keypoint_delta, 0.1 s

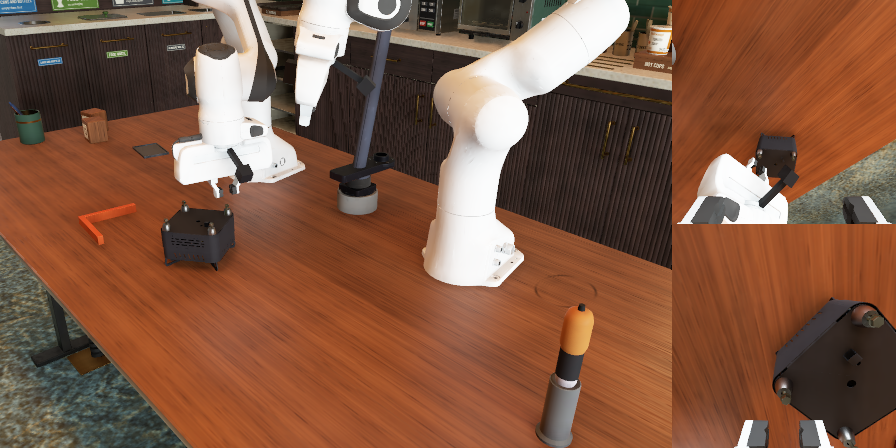R -220 471 1150, -1 100 1, -83 0 -55, 20. L -46 283 1070, -17 98 1, -8 0 -100, 80. Camera 1368, 1 43 90, 100 -1 0

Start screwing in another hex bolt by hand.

R504511494494499510494499510
